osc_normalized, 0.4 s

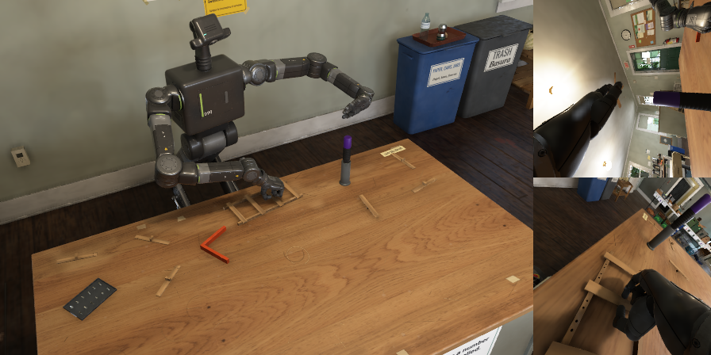R 403 53 767, -1 0 -100, 11 99 -1, 6, tips 17 32 106, 18 61 107, 6 45 65, -10 42 58, -21 41 52. L 510 434 1042, 92 -31 -25, 12 80 -59, 30, tips 55 -104 74, 27 -144 97, 4 -154 102, -18 -145 97, -39 -121 88. Base. Camera 1680 -773 2001, -68 43 -59, 56 83 -5

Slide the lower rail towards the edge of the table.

[0.000, -0.001, 0.000, 0.000, 0.000, 0.000, 1.00, 0.000, 0.000, 0.000, 0.000, 0.000, 0.000, 0.000, 0.000, 0.000, 0.000, 0.000, 0.000, 0.000, 0.000, 0.000, -0.265, -0.139, -0.332, 0.403, -0.337, -0.394, 0.37, 0.000, 0.000, 0.000, 0.000, 0.000, 0.000, 0.000, 0.000, 0.000, 0.000, 0.000, 0.000, 0.000, 0.000, 0.000, 0.000, 0.000, 0.000]
